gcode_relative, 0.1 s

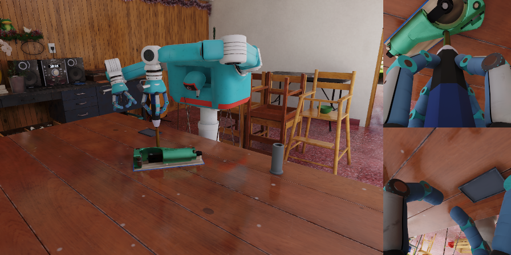R 412 -209 919, -1 29 -96, -100 -1 0, 16, tips 0 -15 111, 92 0 112, 0 15 111, -97 0 108. L 493 126 968, 0 -1 -100, 86 -51 1, 24, tips 0 20 122, 19 0 123, 0 -17 122, -19 0 123. Base. Camera 1146 901 1216, -71 -64 -30, -67 75 -2

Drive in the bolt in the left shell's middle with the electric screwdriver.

T2 G91 G1 X-0.4 Y0.8 Z-0.8 A0.0 B0.0 C0.0 S9.8
T2 M100 (thumb) 0.0 -0.1 -1.0
T2 M100 (middle) 0.0 -0.1 -1.0
T2 M100 (ring) 0.0 0.0 -1.0
